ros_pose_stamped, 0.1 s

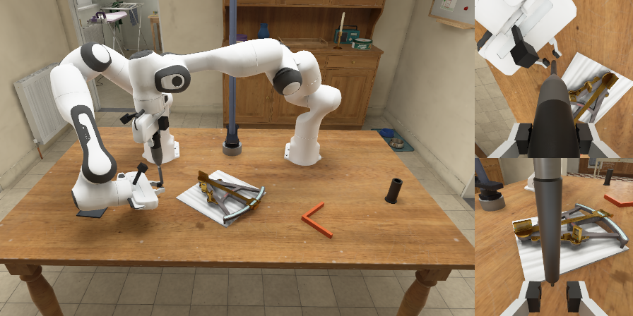R 474 -260 122, -49 85 -18, 87 50 0, 22. L 467 -255 322, 0 1 -100, -98 19 0, 37. Camera 1387 28 822, -85 0 -53, -1 100 1
right_pose: {position: {x: 0.4737, y: -0.2602, z: 0.1217}, orientation: {x: -0.385, y: -0.664, z: -0.319, w: 0.557}}
right_gripper: {position: 0.0221}
left_pose: {position: {x: 0.4671, y: -0.2545, z: 0.3224}, orientation: {x: -0.636, y: 0.772, z: 0.004, w: 0.001}}
left_gripper: {position: 0.0375}

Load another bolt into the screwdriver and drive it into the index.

right_pose: {position: {x: 0.4791, y: -0.2690, z: 0.1247}, orientation: {x: -0.384, y: -0.664, z: -0.319, w: 0.557}}
left_pose: {position: {x: 0.4671, y: -0.2547, z: 0.3244}, orientation: {x: -0.636, y: 0.772, z: 0.004, w: 0.001}}
left_gripper: {position: 0.0275}
